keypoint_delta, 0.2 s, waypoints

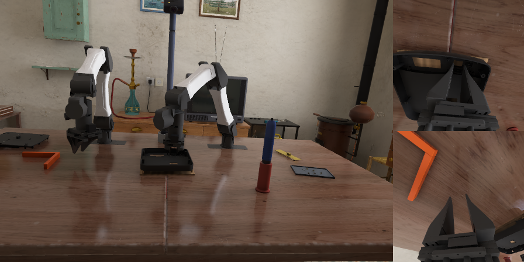R -428 340 995, 1 100 0, 55 -1 84, 31. L -72 358 1090, -4 99 13, 100 3 6, 21. Camera 386, 2 23 97, 100 -7 0

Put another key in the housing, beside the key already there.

R500500500500500501500500501 L500502497496499502505499502
